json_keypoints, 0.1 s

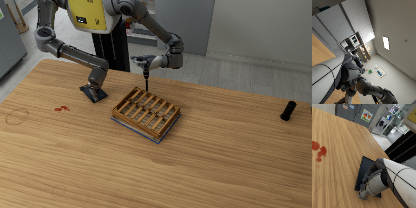R 498 156 773, 12 5 -99, -74 -66 -12, 0, tips 18 41 122, 19 60 124, 7 47 80, -11 43 71. L 419 383 1058, -5 -98 17, -99 3 -13, 0, tips 25 -83 120, 25 -85 101, 5 -35 63, -12 -32 58. Base. Camera 1395 764 1816, -66 -18 -73, -25 97 -1
{"right": {"points": [483.9, 150.6, 892.2, 505.8, 163.0, 774.4, 491.0, 149.9, 772.0], "thumb": [18.1, 41.1, 122.5], "index": [19.3, 60.4, 123.7], "middle": [7.0, 47.0, 80.2], "ring": [-10.8, 43.0, 70.9]}, "left": {"points": [424.8, 501.0, 1037.2, 408.9, 383.2, 1056.4, 428.7, 382.6, 1059.0], "thumb": [25.0, -82.5, 120.3], "index": [25.4, -85.0, 101.0], "middle": [5.4, -35.3, 62.7], "ring": [-12.5, -32.4, 57.8]}, "base": [0.0, 0.0, 0.000]}

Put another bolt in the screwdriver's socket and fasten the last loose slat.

{"right": {"points": [483.2, 150.1, 886.8, 505.3, 162.5, 769.1, 490.4, 149.3, 766.6], "thumb": [17.9, 41.0, 122.6], "index": [18.5, 59.9, 124.1], "middle": [6.9, 46.8, 79.7], "ring": [-10.8, 43.0, 70.8]}, "left": {"points": [424.7, 501.1, 1038.0, 408.8, 383.2, 1056.7, 428.6, 382.6, 1059.2], "thumb": [28.2, -95.3, 109.7], "index": [25.0, -78.3, 99.6], "middle": [5.2, -39.2, 60.2], "ring": [-12.6, -34.9, 54.2]}, "base": [0.0, -0.2, 0.000]}
